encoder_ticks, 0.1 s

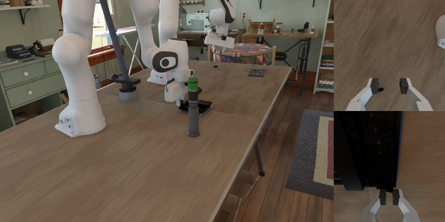R joints 34 17 10 152 -13 11 60, 341 -54 805, 0 1 -100, -6 -100 -1, 11. L joints -33 7 -31 142 20 60 -134, 257 681 892, 2 -49 -87, -82 -50 26, 36. Camera 875 -1063 1251, -47 79 -39, 87 49 -6
2437,2245,2164,3774,1902,2174,2732,11,1674,2131,1699,3665,2276,2734,528,36

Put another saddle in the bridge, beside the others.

2437,2245,2164,3774,1902,2175,2732,8,1638,2156,1682,3678,2331,2616,451,36
